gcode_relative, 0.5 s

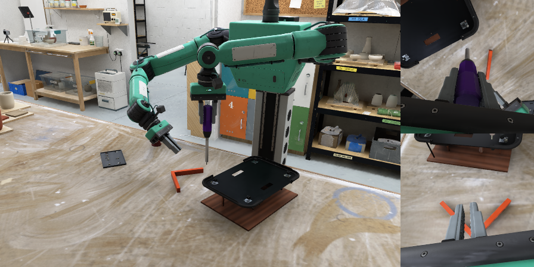R 615 -137 122, -10 77 -63, 99 14 1, 10. L 661 21 286, 0 0 -100, 60 -80 0, 29. Base. Camera 1539 509 650, -80 -47 -38, -51 86 1

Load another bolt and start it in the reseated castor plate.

T1 G91 G1 X10.4 Y-119.5 Z-25.8 A-22.1 B-3.8 C14.6 S12.8
T2 G91 G1 X39.4 Y48.8 Z-19.2 A0.0 B0.0 C0.0 S18.7
